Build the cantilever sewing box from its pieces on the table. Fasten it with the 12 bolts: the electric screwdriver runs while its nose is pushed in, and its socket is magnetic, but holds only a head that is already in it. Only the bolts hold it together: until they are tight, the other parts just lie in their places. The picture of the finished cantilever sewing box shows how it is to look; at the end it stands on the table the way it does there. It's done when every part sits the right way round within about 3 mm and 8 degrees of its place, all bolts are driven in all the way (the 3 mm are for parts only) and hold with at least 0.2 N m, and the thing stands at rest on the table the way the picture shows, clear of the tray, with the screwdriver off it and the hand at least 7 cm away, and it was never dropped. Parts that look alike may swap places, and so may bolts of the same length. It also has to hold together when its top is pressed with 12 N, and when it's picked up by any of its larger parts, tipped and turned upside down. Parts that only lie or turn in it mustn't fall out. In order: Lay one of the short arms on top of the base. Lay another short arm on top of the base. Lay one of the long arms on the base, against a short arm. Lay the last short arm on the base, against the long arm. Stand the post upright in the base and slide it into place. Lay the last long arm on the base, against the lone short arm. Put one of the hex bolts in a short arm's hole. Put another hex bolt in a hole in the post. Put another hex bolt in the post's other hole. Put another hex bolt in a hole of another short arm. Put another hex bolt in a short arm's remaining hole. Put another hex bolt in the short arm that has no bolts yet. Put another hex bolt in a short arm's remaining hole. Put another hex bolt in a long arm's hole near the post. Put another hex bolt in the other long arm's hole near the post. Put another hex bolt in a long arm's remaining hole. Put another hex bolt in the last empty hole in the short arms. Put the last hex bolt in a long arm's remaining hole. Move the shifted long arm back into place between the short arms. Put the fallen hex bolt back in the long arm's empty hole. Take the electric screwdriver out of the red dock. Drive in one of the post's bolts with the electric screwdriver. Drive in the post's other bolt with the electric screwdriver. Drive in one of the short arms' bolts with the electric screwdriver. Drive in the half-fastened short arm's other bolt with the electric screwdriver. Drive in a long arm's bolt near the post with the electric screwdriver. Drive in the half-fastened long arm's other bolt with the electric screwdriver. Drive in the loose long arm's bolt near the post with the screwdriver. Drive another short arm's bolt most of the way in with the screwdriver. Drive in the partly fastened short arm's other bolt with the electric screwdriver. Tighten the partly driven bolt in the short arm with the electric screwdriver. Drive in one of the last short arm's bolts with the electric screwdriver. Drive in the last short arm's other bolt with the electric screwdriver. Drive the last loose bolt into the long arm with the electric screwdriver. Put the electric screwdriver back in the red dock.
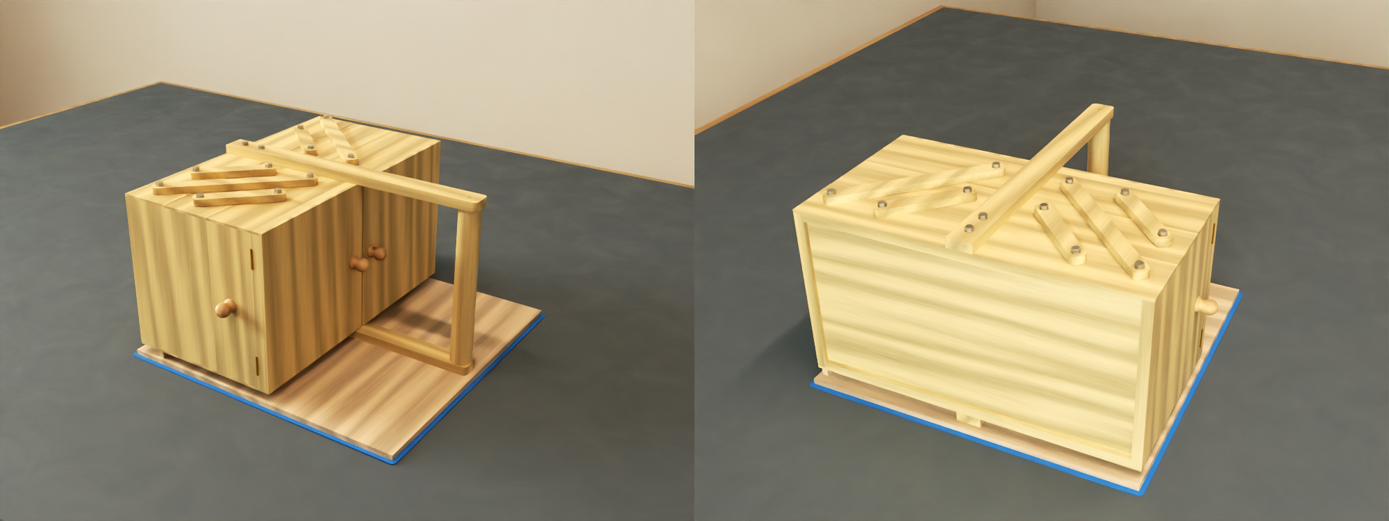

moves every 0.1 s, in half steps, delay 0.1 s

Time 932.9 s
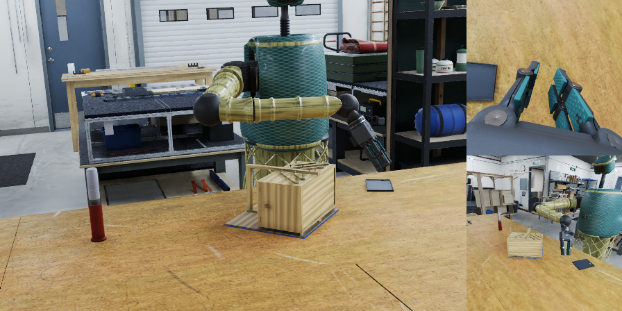C513 R627622728546585476464494407027e480571748

R552534583517488526500
R545536587515488524500e590500494
R541532588515490522500
R536534592515490522500e582508503
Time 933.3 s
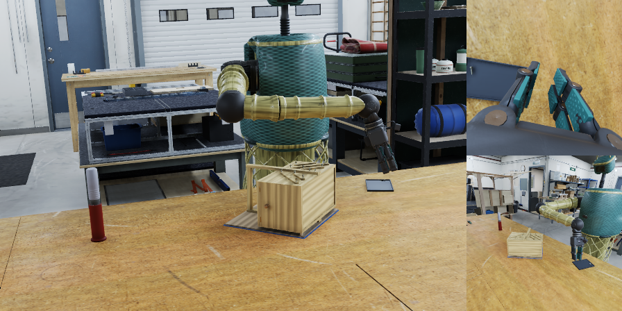C513 R638630746530595490472498404027e500569746

R535530589515490522500e582512507
R531530587514490520500
R525526584514492518500e569514509
R520524577512492516500
